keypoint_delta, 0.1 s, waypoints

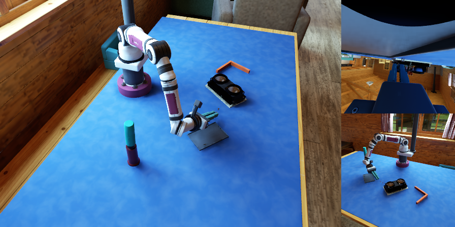R 195 782 782, 67 36 65, -70 2 71, 6. Camera 814, 0 71 71, 100 0 0

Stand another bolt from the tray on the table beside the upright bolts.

R500512501497500504505500495
